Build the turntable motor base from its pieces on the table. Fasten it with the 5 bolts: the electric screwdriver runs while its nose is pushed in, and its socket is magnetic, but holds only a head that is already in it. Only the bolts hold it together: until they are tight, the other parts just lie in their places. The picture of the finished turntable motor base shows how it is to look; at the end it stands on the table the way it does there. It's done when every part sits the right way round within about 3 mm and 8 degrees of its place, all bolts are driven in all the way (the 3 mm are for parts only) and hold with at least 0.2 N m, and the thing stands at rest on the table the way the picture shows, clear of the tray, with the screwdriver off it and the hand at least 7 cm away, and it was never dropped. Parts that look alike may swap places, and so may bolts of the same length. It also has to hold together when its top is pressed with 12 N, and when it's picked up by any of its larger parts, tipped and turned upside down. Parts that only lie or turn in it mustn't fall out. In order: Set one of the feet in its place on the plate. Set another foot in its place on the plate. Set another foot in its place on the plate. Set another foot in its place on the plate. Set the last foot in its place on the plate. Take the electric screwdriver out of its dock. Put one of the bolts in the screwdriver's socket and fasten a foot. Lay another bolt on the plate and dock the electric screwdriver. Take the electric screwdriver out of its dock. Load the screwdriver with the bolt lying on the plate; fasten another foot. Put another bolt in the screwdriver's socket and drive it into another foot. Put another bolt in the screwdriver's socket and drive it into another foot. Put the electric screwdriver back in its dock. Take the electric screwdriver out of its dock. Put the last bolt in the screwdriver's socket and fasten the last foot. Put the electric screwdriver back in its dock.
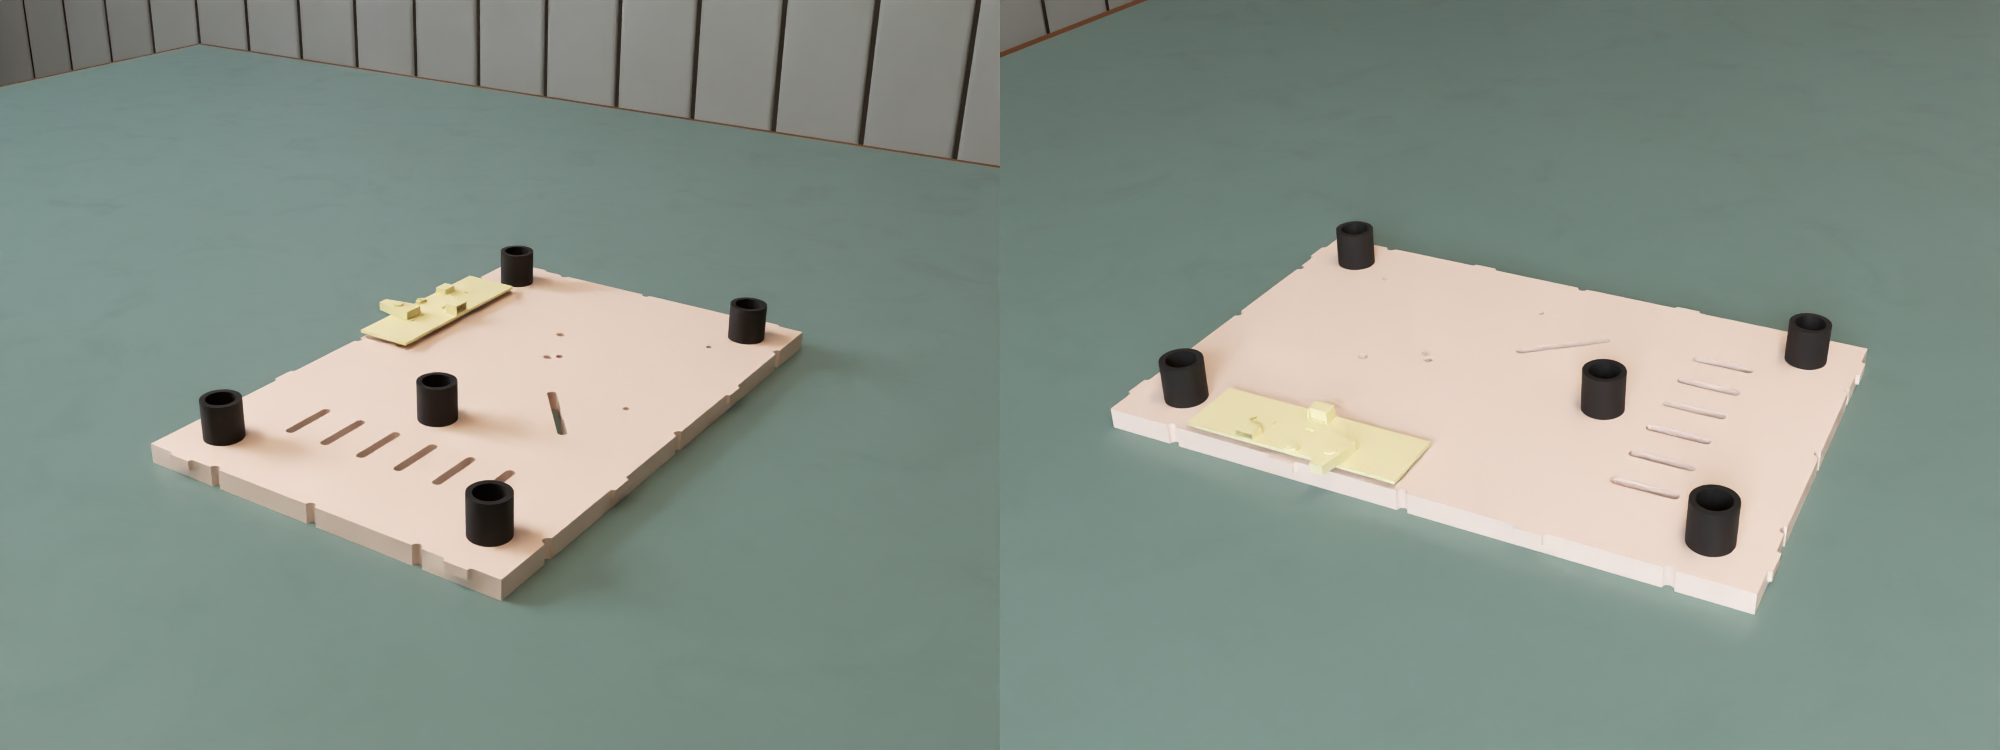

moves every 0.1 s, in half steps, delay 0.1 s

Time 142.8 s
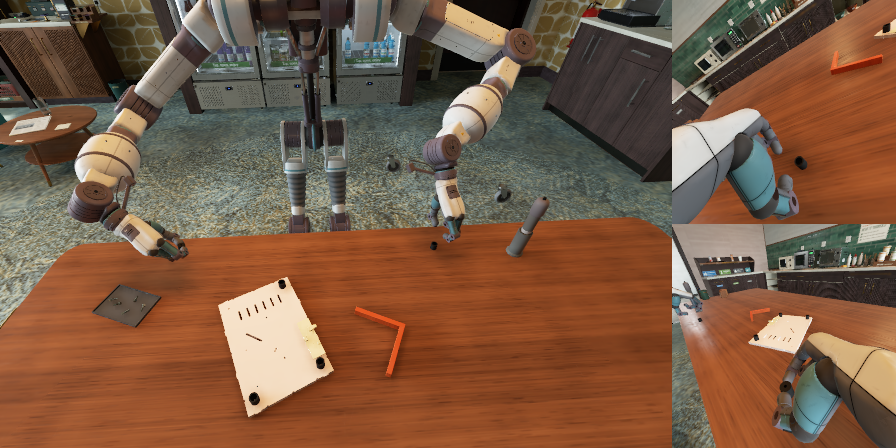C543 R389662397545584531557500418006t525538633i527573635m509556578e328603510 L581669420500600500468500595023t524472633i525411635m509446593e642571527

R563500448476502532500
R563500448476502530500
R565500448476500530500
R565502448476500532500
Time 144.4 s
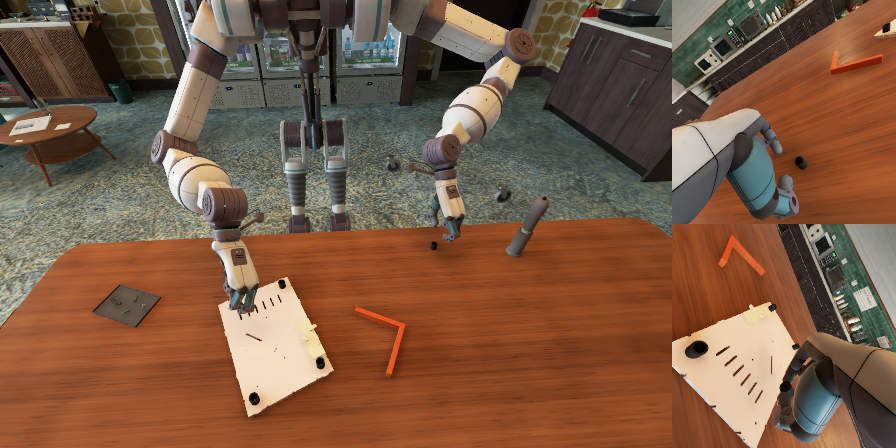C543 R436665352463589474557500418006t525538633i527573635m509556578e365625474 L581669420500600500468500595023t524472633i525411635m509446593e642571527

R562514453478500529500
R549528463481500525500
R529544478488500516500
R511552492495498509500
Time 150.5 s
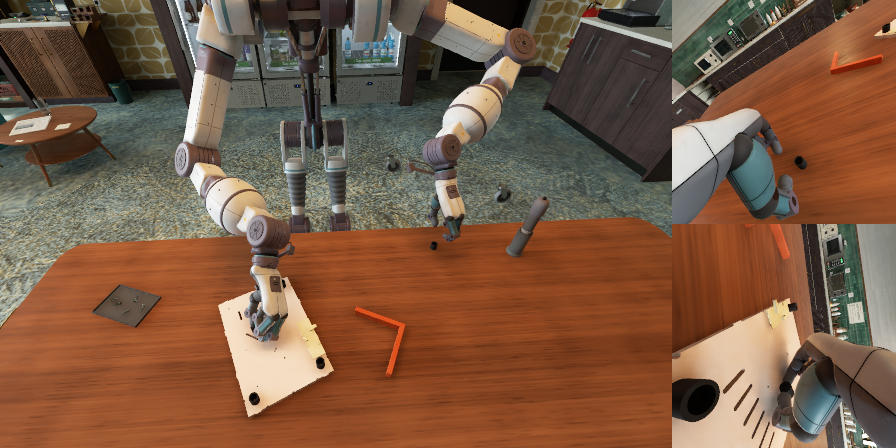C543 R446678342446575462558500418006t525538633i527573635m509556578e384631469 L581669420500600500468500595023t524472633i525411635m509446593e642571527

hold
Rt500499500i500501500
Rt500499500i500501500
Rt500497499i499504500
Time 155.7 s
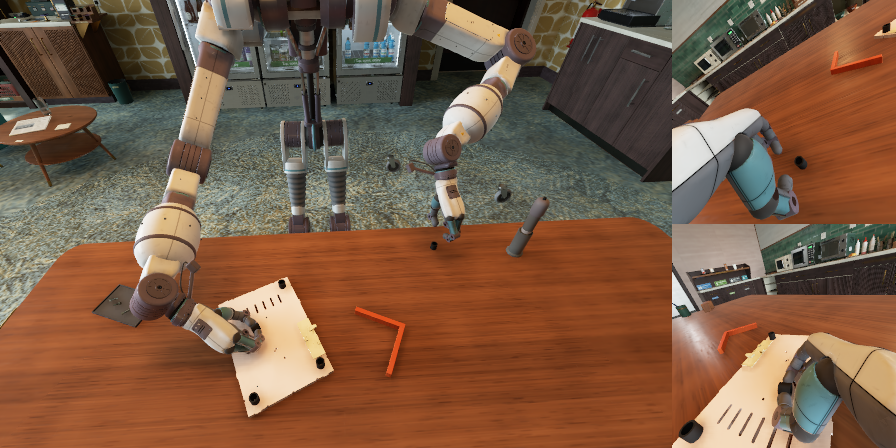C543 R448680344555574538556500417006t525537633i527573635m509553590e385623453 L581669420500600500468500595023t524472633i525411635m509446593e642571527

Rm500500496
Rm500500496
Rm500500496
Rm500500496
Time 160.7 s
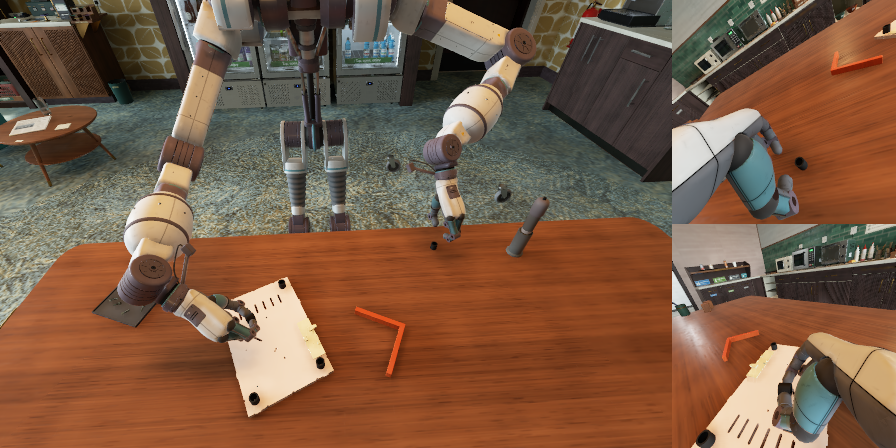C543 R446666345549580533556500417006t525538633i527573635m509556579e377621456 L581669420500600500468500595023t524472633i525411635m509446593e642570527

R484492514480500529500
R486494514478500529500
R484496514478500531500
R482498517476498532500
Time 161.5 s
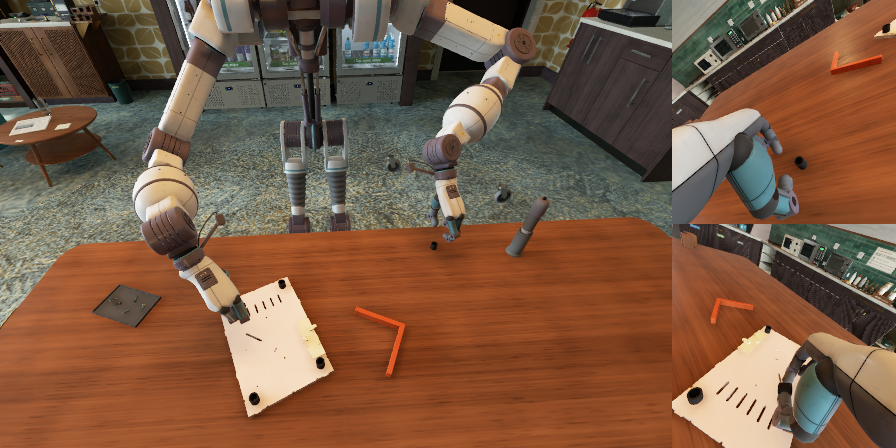C543 R438665350511599507556500417006t525538633i527573635m509556579e364619466 L581669420500600500468500595023t524472633i525411635m509446593e642570527

R484500516476500532500
R484498516476500532500
R484500516477500534500
R486500514479500533500
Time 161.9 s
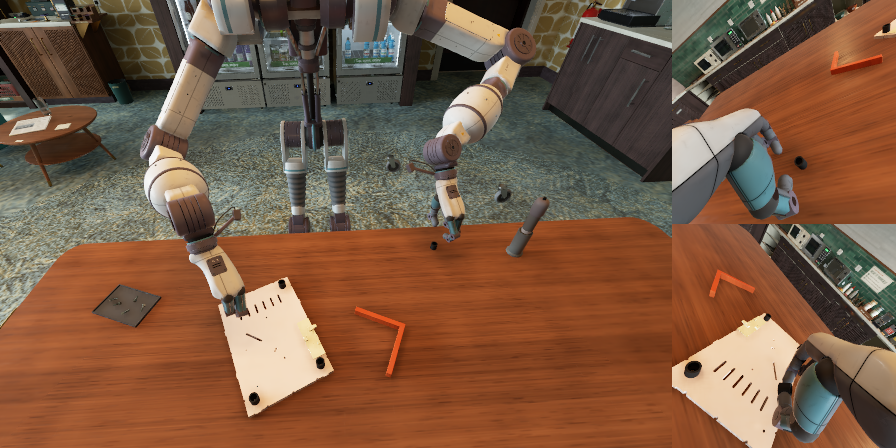C543 R434665352489599491556499417006t525538633i527573635m509556579e360619470 L581669420500600500468500595023t524472633i525411635m509446593e642570527

R486502514478500531500
R484504516478500531500
R482504517477500534500
R484502516477500534500
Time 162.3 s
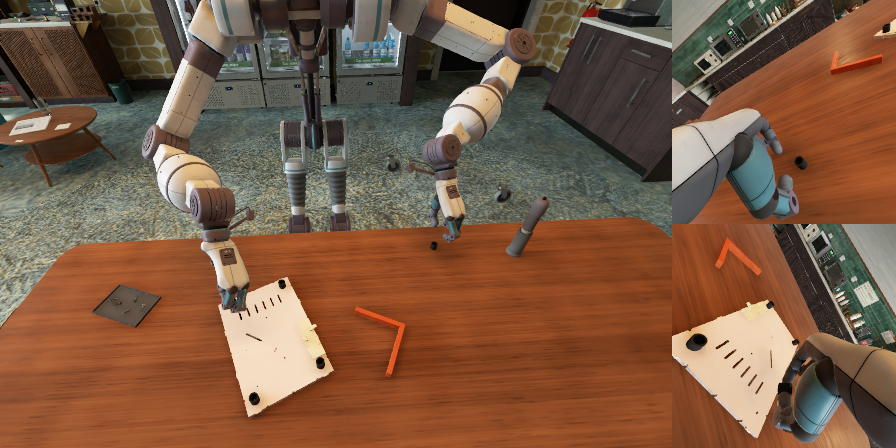C543 R429665355465590475556499417006t525538633i527573635m509556579e359621476 L581669420500600500468500595023t524472633i525411635m509446593e642570527

R484504516477500534500
R482504515476500532500t501505498
R484510514478500531500
R486516512482500529500
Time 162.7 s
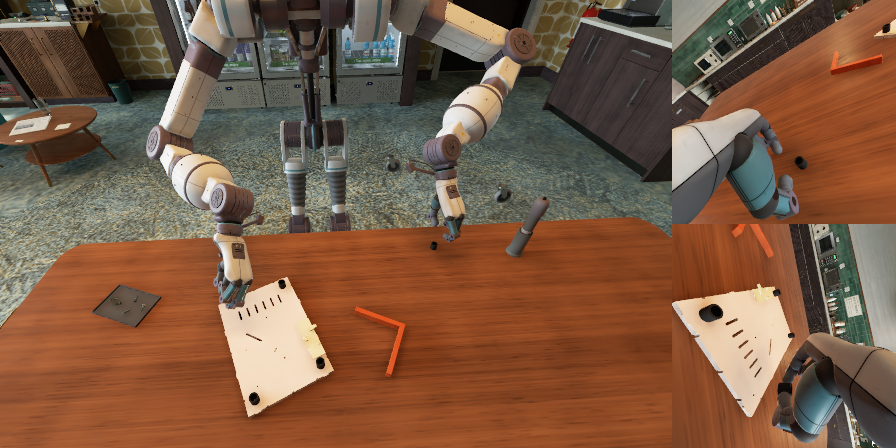C543 R425665357446575462557499418006t525538633i527573635m509556579e359624481 L581669420500600500468500595023t524472633i525411635m509446593e642570527

R491536509487500520500t501505499
R497548505494500511500
R500546502
R500528500
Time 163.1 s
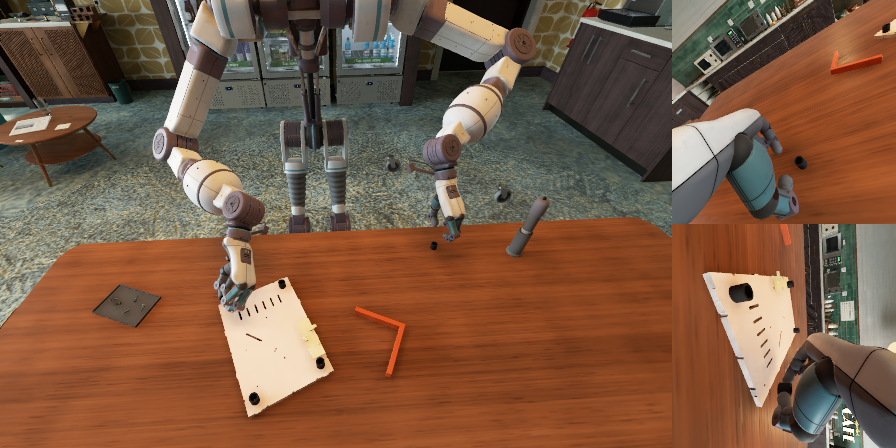C543 R423672358439568458557500418006t525538633i527573635m509556579e361626484 L581669420500600500468500595023t524472633i525411635m509446593e642571527

R498514500e498498500
hold
R500500500498500500500
hold
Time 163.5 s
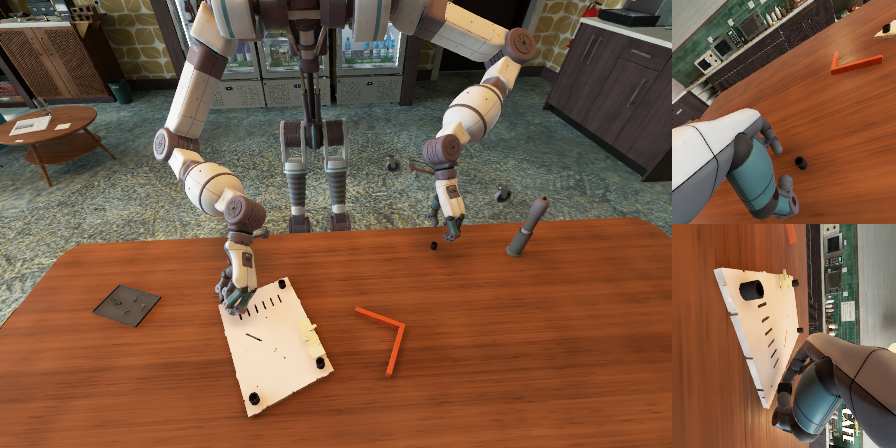C543 R423674358439567458557500418006t525538633i527573635m509556579e362627484 L581669420500600500468500595023t524472633i525411635m509446593e642570527

hold
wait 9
Rt501505498
hold
hold
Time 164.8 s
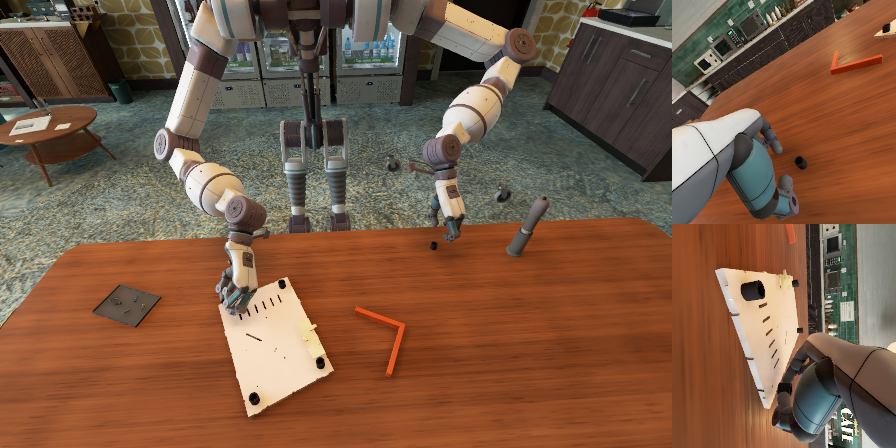C543 R423674358439567458557499418006t525538633i527573635m509556579e362627484 L581669420500600500468500595023t524472633i525411635m509446593e642571527

hold
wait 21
R500502498
R502506498
R502510498
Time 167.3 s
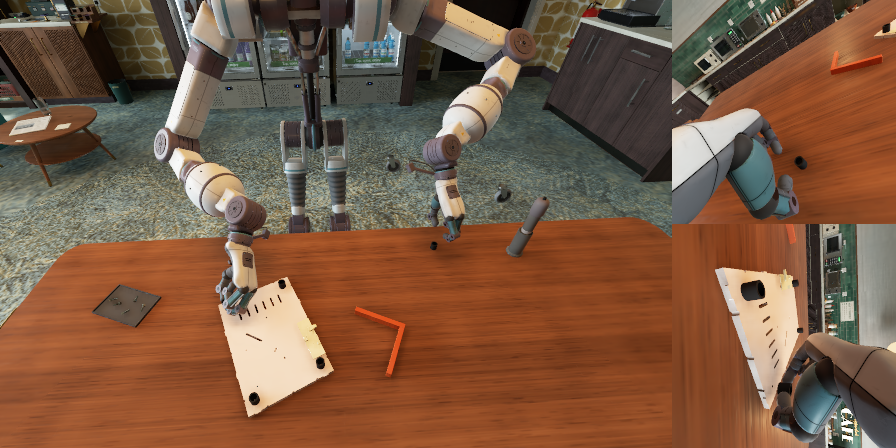C543 R423675358439567458557499418006t526538633i527573635m509556579e362627484 L581669420500600500468500595023t524472633i525411635m509446593e642571527

R502512498
R502510498
R504508499
R502506502
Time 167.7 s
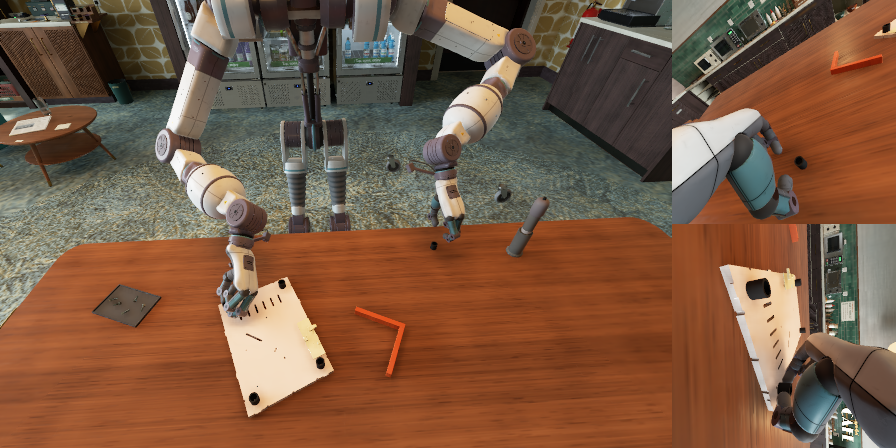C543 R424677358439567458556499417006t526538633i527573635m509556579e363628484 L581669420500600500468500595023t524472633i525411635m509446593e642571527

R502506502
R500504500
R500506498i500496498
Rt500502499i500498499
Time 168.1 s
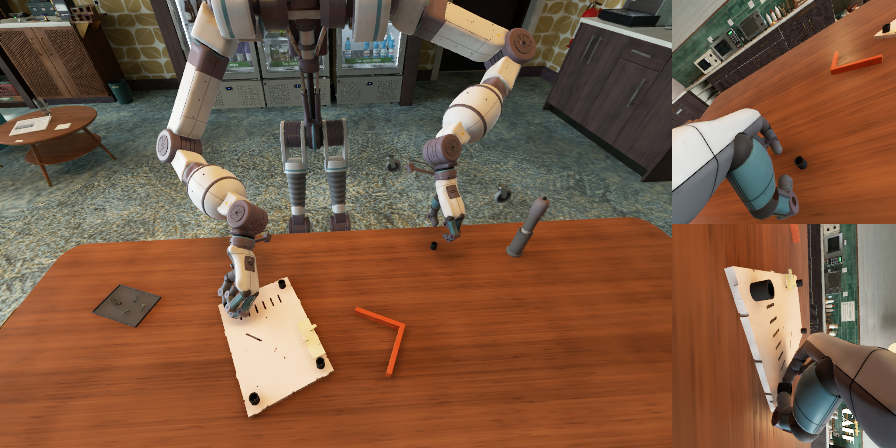C543 R424678358439567458557499418006t526538633i527573635m509556579e364628485 L581669420500600500468500595023t524472633i525411635m509446593e642571527

Rt500499500i501500500
Ri500501500
Rt500499500i500501500
Rt500499500
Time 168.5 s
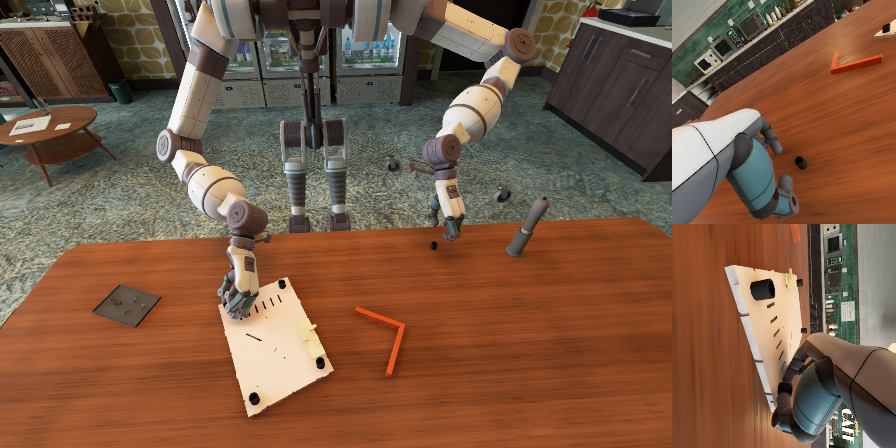C543 R424678358439567458557499418008t525537633i527574635m509556579e364628485 L581669420500600500468500595023t524472633i525411635m509446593e642571528

Rt500498500i500502500
Rt500494501i499508500m500499502
Rt499490501i498514500m500499507
Rt499490500i498515500m500498509
Rt500492500i499507500m500499509
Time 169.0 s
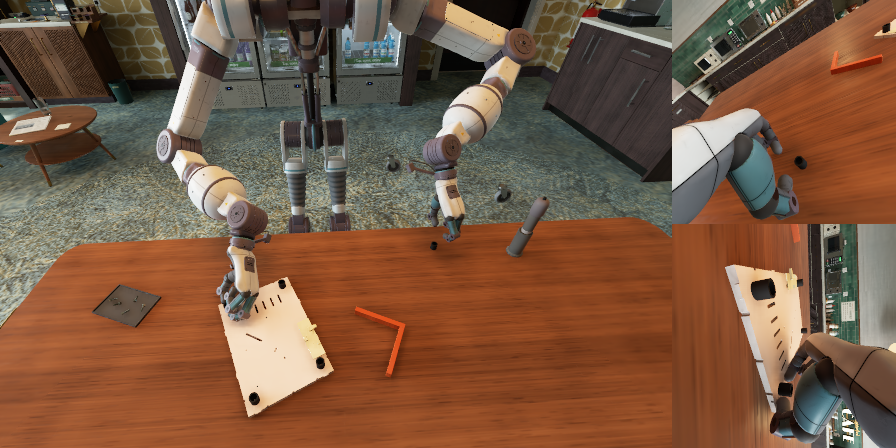C543 R424678358439567458557499418020t524529634i526585635m509555583e364628485 L581669420500600500468500595023t524472633i525411635m509446593e642571528

R500500500i499500500m500500507
Rt500498500i500497500
Rt500500499
Rt500502500m500500501
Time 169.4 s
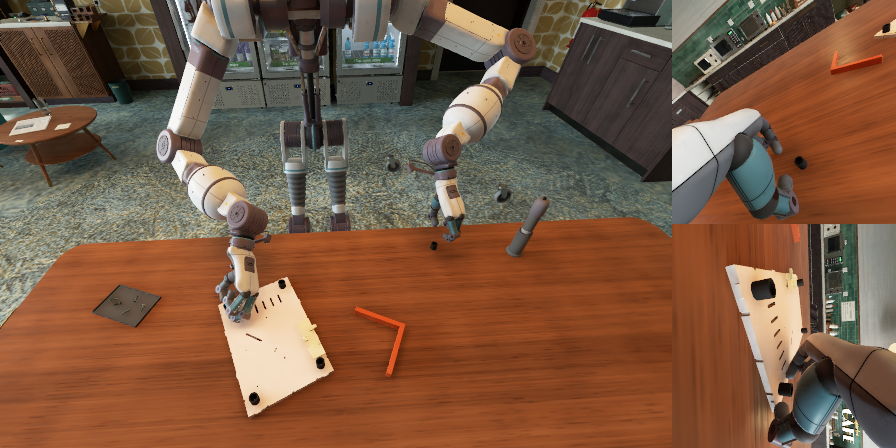C543 R424678358439567458557499418027t524523633i525587635m509554592e364628485 L581669420500600500468500595023t524472633i525411635m509446593e642571527

Rt500504500
Rt500505500
Rt500504500
Rt500503500
hold
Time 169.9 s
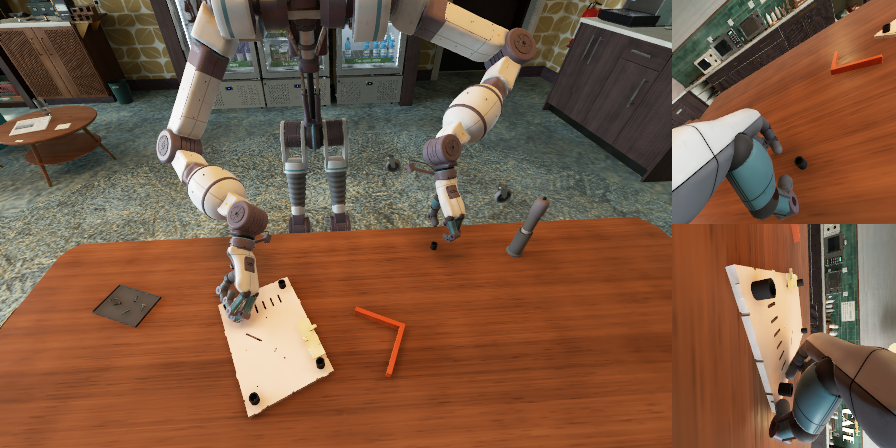C543 R424678358439567458557499418021t524529633i525587635m509554592e364628485 L581669420500600500468500595023t524472633i525411635m509446593e642571527

hold
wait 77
R500490500 L497506494
R500474500 L490516487502500500500
R500450500 L485530482
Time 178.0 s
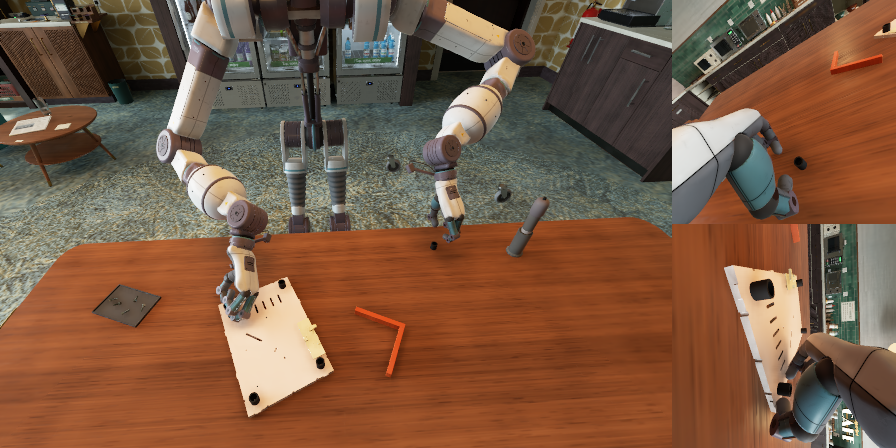C543 R424677358439567458557499418020t524530633i525587635m509554592e364628485 L580670419500600500468500595023t524472633i525411635m509446593e642571527

R500430500 L483538478e478552487
R484418502501502496500 L487540482
R460418504504506489500e456466492 L492536489
R432438506508512483500 L496532499
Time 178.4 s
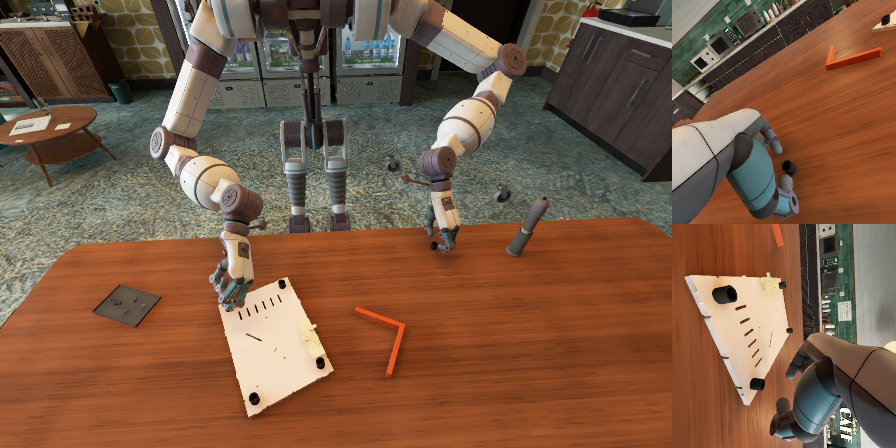C543 R422663358440568458556498417020t524530633i525587635m509554592e360625483 L577677416500600501468499595023t524472633i525411635m509446593e638581525

R410462505509516478500 L500524500
R400482507510518474500 L500514500t500496500i500503500
R396488507510518472500 L500506500t500495500i500505500
R396490507510518472500e434452532
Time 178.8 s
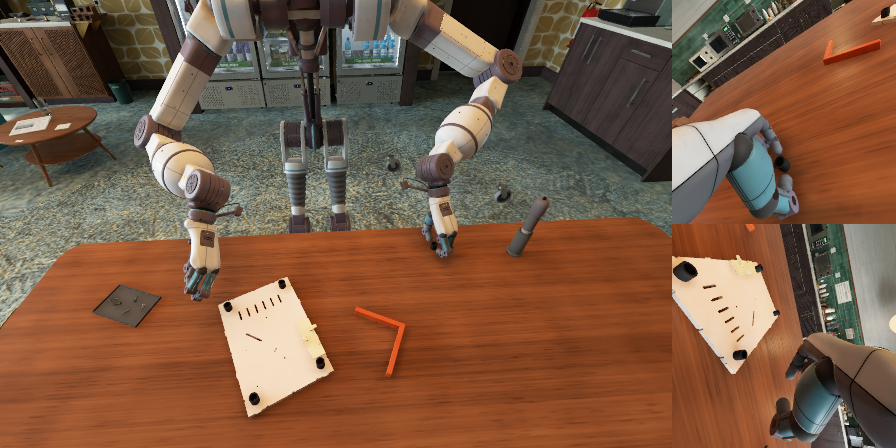C543 R402656360450581470545495411020t524530633i525587635m509554592e345616488 L577681416500600501468499595019t524469633i525414635m509446593e636585526

R396492509510518472500 Li501504500
R394492507510518472500 Li501504500
R396492509510518472500 Lt500499500i501504500
R394492509510518472500 Lt500498500i500504500
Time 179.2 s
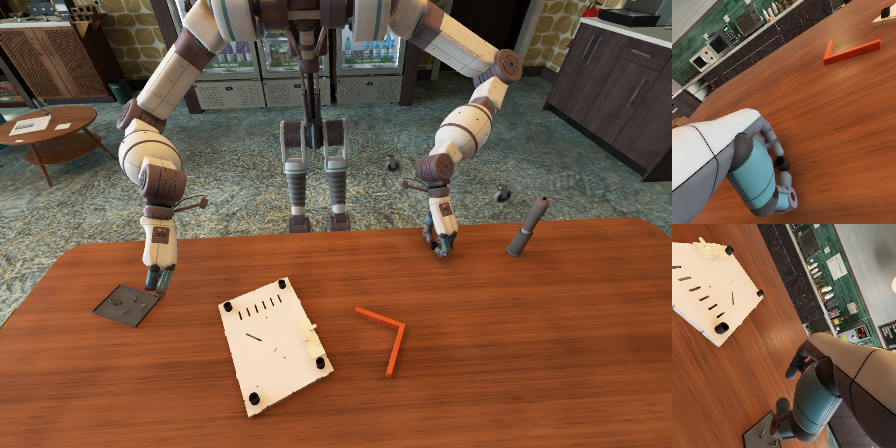C543 R384655363462590480534493406020t524530633i525587635m509554592e336608494 L577681416500600500468499595014t524467633i526418635m509446593e636585526

R394494509510518472500 Lt500497500i500504500
R392494508510518472500 Lt500496500i500504500
R392494508510518472500 Li501504500
R394494507510516474500 Lt500497500i501504500
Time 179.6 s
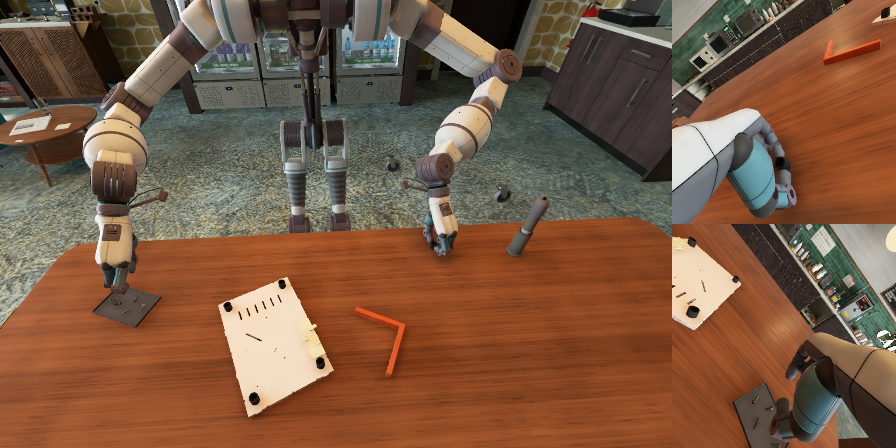C543 R361654365480598491519495402020t524530633i525587635m509554592e323594502 L577681416500600500468499595008t524463633i527424635m509446593e636585526

R400494508510516474500 Lt500497500i501504501
R412494507509514476500 Lt500501500i499500500
R426496507507512481500 Lt500499498i500502498m500500498
R446498504504510487500 Lt500496497i500504497m500501496
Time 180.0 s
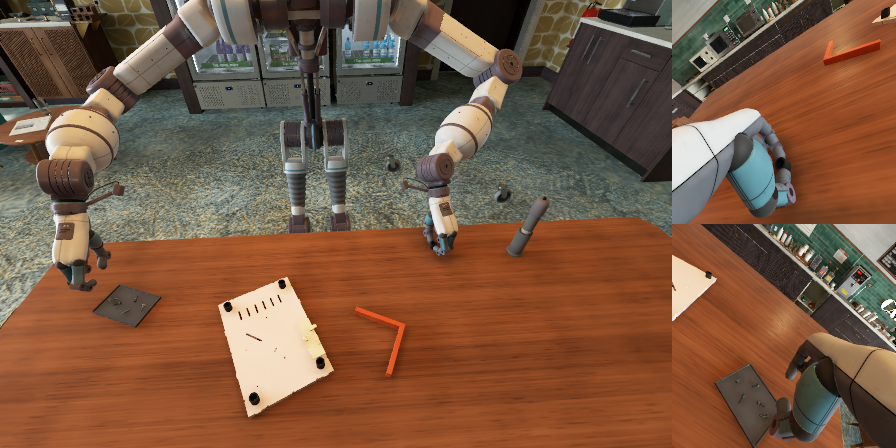C543 R345653367495600497510498401020t524530633i525587635m509554592e319586505 L577681416500600500468499595007t524463634i527425636m509446593e636585526

R464500503503508492500
R482500503 Lt501495499i501505499m500500496
R492498501502502498500 Lm500500496
Lt501495499m500500496
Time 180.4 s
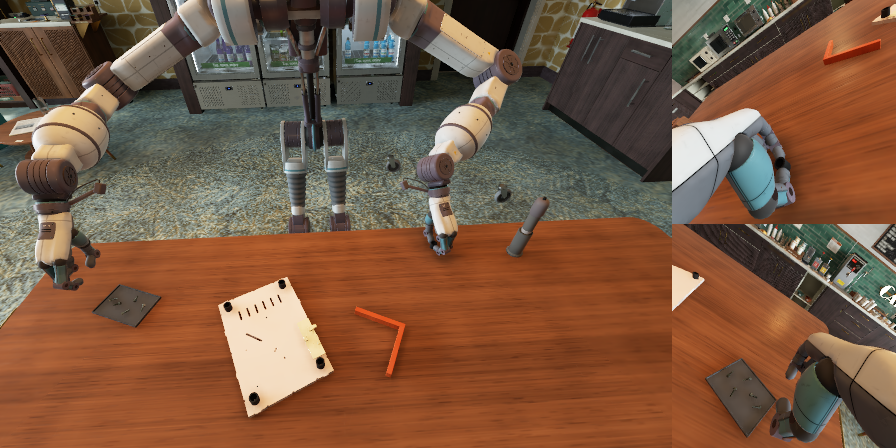C543 R339652368500600499506499400020t524530633i525587635m509554592e317583506 L577681416500600500468499595005t524462632i527426635m509446588e636585526

Lt501494499i501506498m500500496
Lm500500496
Lm500500496
Lm500500497
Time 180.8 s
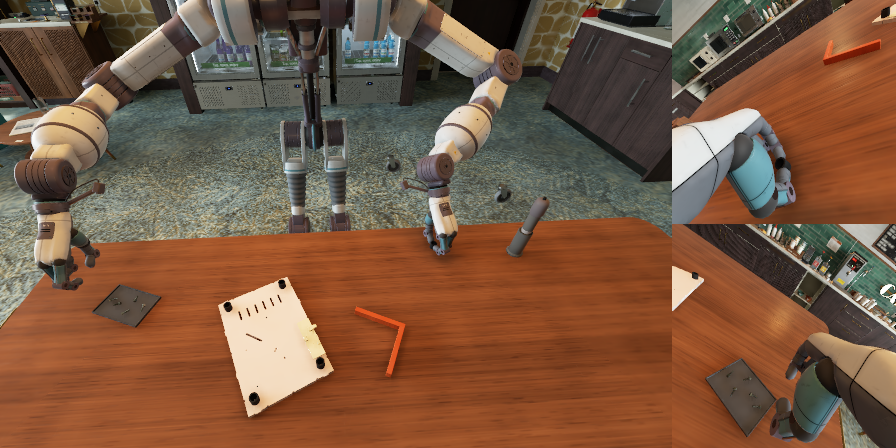C543 R339652368501600500505500400020t524530633i525587635m509554592e317583506 L577681416500600500468499595005t524462633i527426635m509446582e636585526

Lm500499497
hold
Lm500498498
hold
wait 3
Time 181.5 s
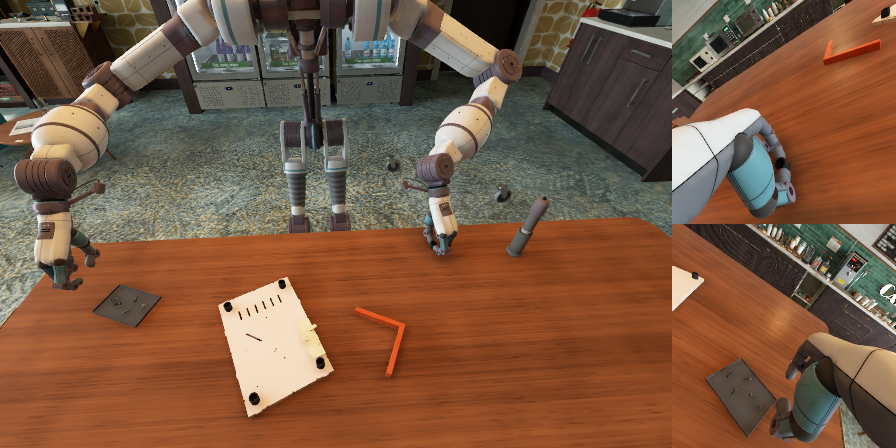C543 R339652368501600500505500400020t524530633i525587635m509554592e317583506 L577681416500600500468499595006t524462633i527426635m509444578e636585526

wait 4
L500494500
L500480500
L500456498
L497430496
L487418492
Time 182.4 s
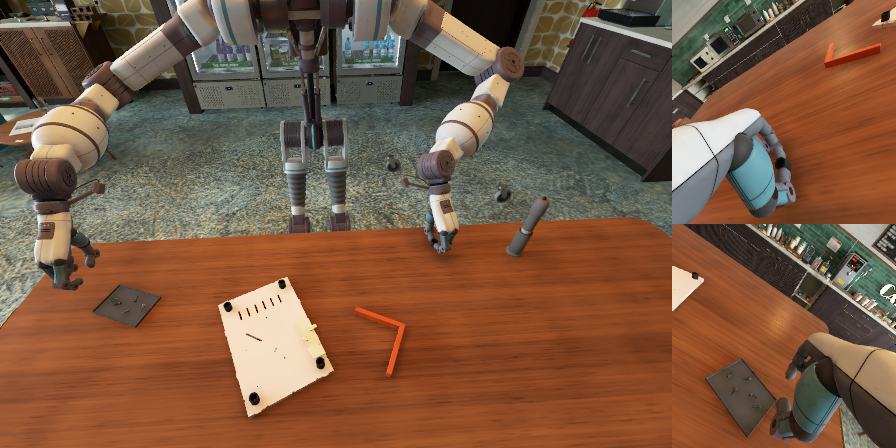C543 R339652368501600500505500400020t524530633i525587635m509554592e317583506 L577677416500600500468500595006t524461633i527426635m509444578e638582525

L461426479
L434446465e478544463
L416474454
L408494449
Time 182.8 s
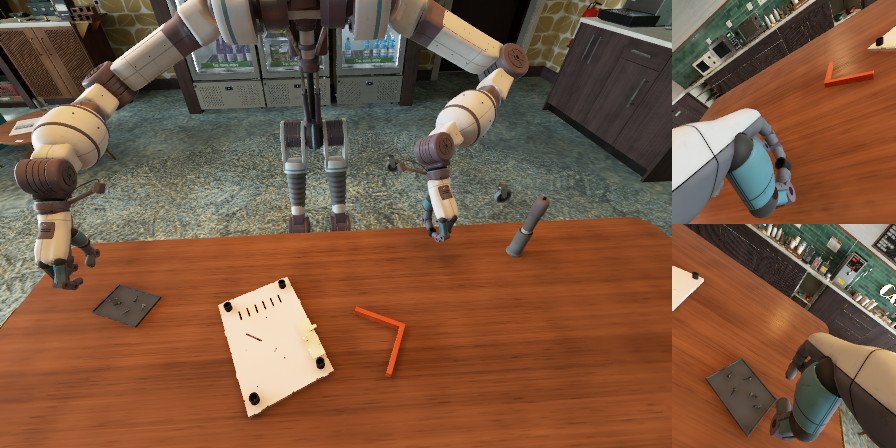C543 R339652368501600500505500400020t524530633i525587635m509554592e317583506 L570663412500600500468500595006t524461633i527426635m509444578e638582522

L404506451
L404504451e430590435
L404504451
L404504451i501506497
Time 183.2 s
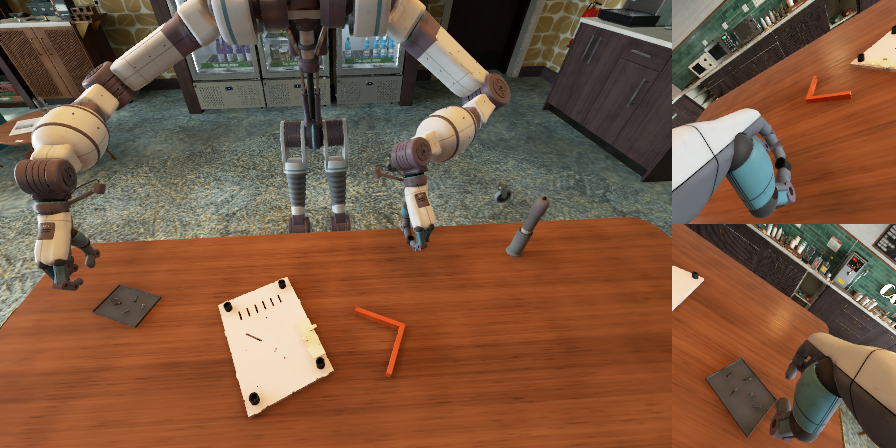C543 R339652368501600500505500400020t524530633i525587635m509554592e317583506 L549663401500600501468499595006t524461633i527426635m509444578e621605507

L406504451
L404504453e421558431
L404504451
L404504451
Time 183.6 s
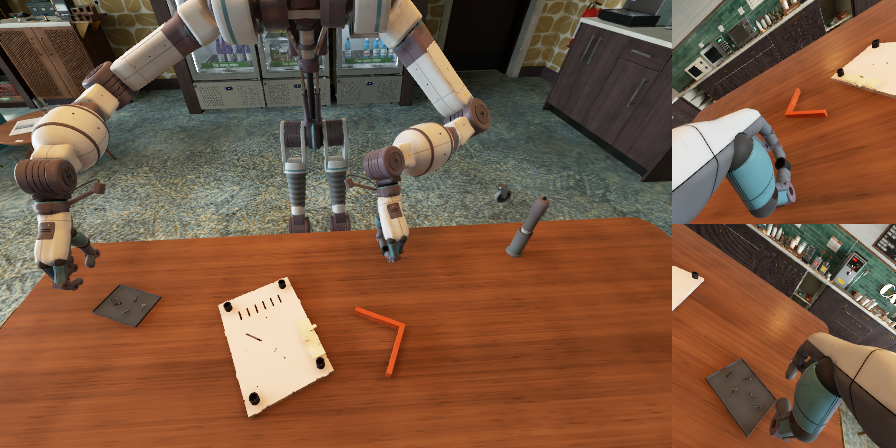C543 R339652368501600500505500400020t524530633i525587635m509554592e317583506 L529663392500600501468499595006t524461633i527426635m509444578e605618493

L404504451e416540433
L404504451
L404504451
L404504449e412522436
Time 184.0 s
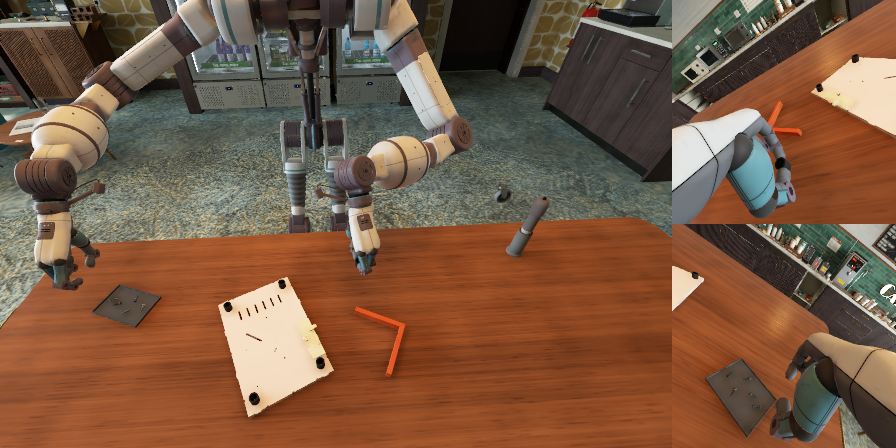C543 R339652368501600500505500400020t524530633i525587635m509554592e317583506 L510664382500600501468499595006t524461633i527426635m509444578e587625480

L406502451
L406504451
L406504453e413508444
L406502451
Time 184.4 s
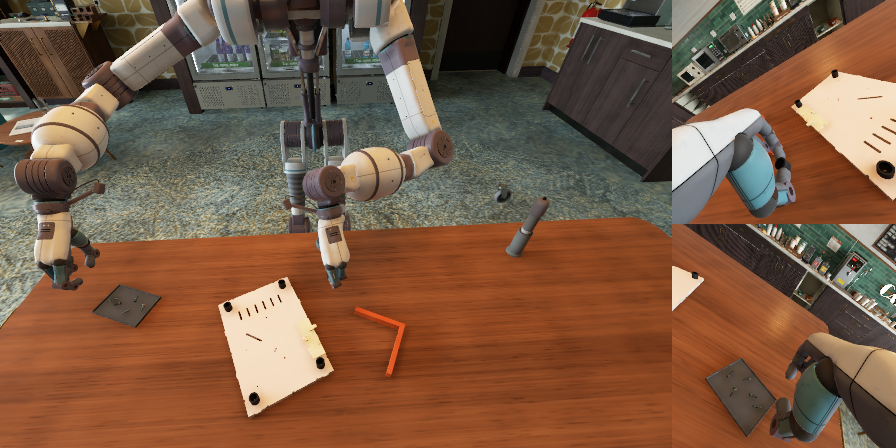C543 R339652368501600500505500400020t524530633i525587635m509554592e317583506 L491665372500600501468499595006t524461633i527426635m509444578e569628468

L406502451
L404504453e410494450
L402506454
L404506453
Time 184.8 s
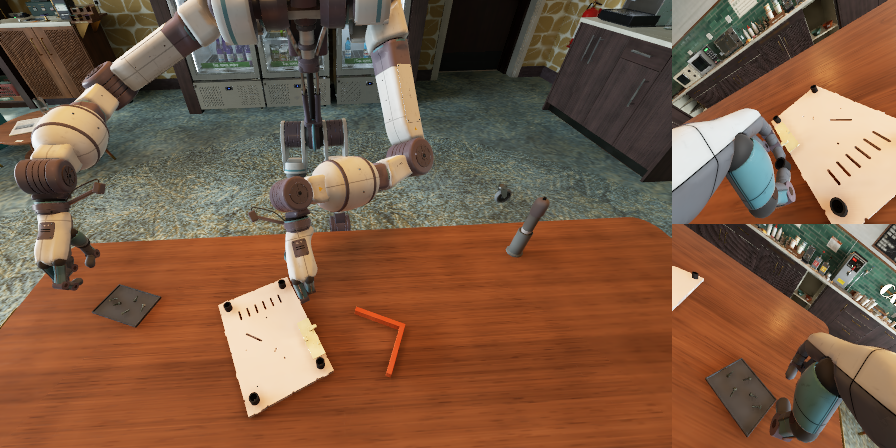C543 R339652368501600500505500400020t524530633i525587635m509554592e317583506 L474666364500600501468499595006t524461633i527426635m509444578e555628460

L411510456e415486460
L428520462
L456536476t501495498
R500500500 L482548490
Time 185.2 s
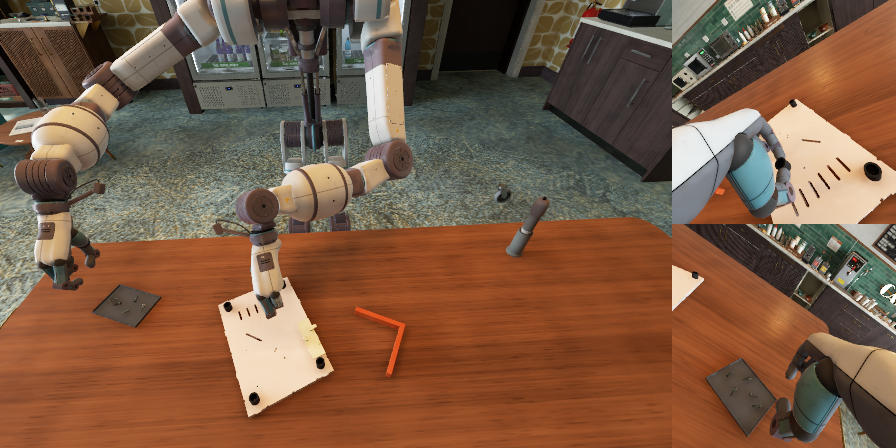C543 R339652368501600500505500400020t524530633i525587635m509554592e317583506 L456668355500600501468499595006t524461633i527426635m509444578e537625452

L500542498
L502526498
L500514500
hold
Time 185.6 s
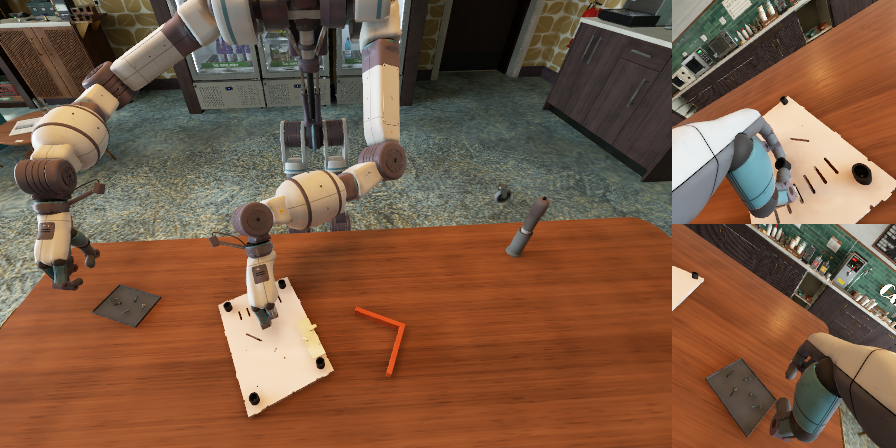C543 R339652368501600500505500400020t524530633i525587635m509554592e317583506 L453676353500600501468499595006t525462633i527426635m509444578e534626453

hold
hold
hold
hold
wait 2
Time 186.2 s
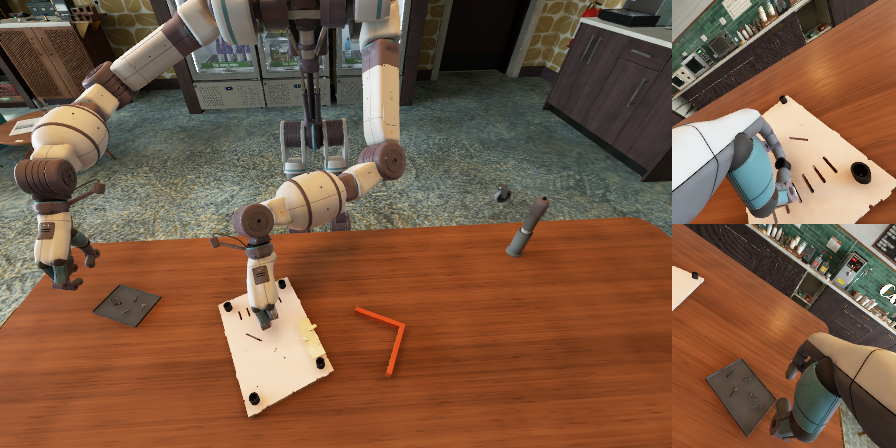C543 R339652368501600500505500400020t524530633i525587635m509554592e317583506 L453676353500600500468500595006t525462633i527426635m509444578e534626453

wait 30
L500502500
L500506500
L500510500
L500510498
L500508498i501506497
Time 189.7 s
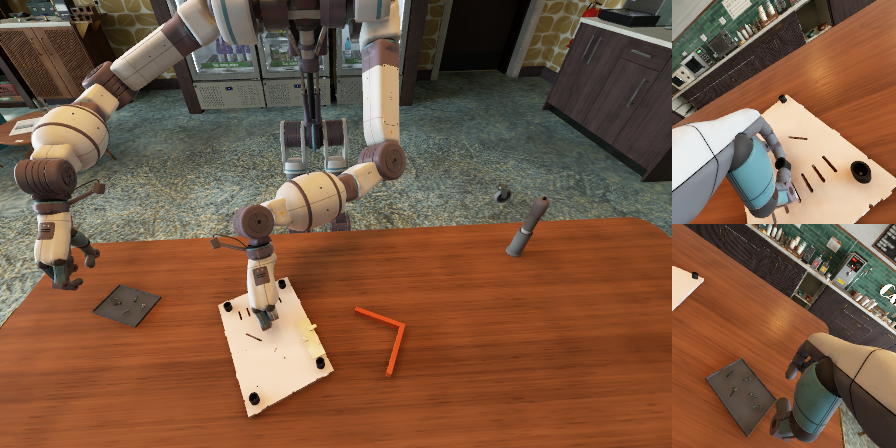C543 R339652368501600500505500400020t524530633i525587635m509554592e317583506 L453677353500600500468499595006t525462633i527426635m509444578e534626454

L500506500
L500506500
L500506500t500495499
Lt500498500i500503499
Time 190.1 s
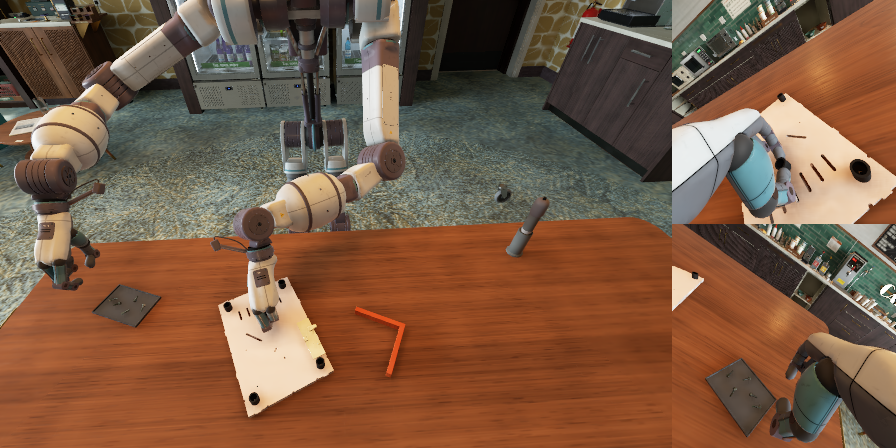C543 R339652368501600500505500400020t524530633i525587635m509554592e317583506 L453679353500600501468499595006t525462633i527427635m509444578e533626454

Lt500499500i500500501
Lt500501500i500498501
Lt500502500i500498500
Li500498500
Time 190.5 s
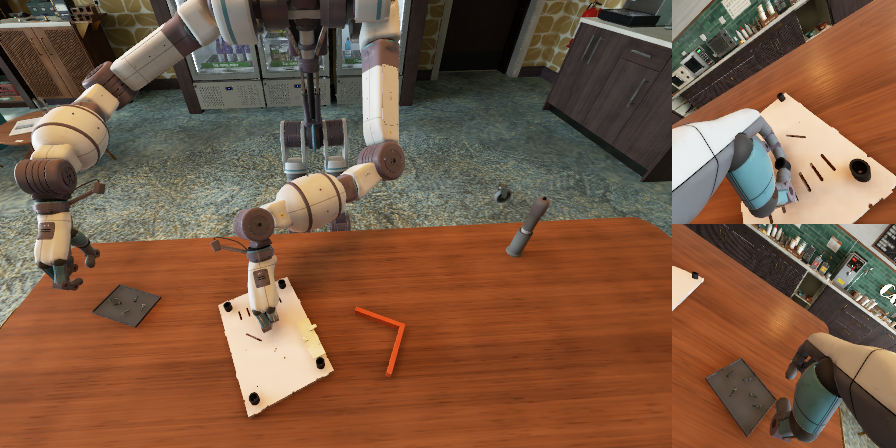C543 R339653368501600500505500400020t524530633i525587635m509554592e317583506 L453679353500600500468500595006t525462633i527427635m509444578e533626454

L500500500t500502500i499498500
Lt500505500i499493500m500501504
Lt500508501i499490500m500501507
Lt500508501i499490500m500500507
Lt500503500m500500508
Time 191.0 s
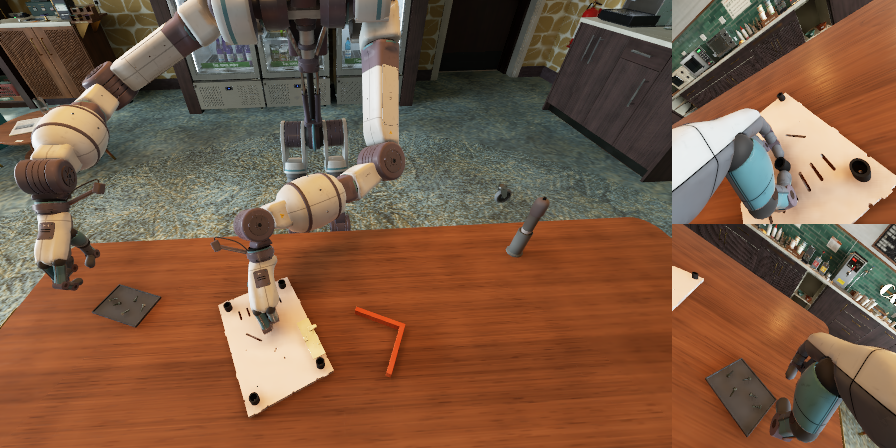C543 R339652368501600500505500400020t524530633i525587635m509554592e317583506 L453679353500600500468500595015t524467634i526419635m509445582e533626454

Lm500500507
Lt500499499m500501506
hold
hold
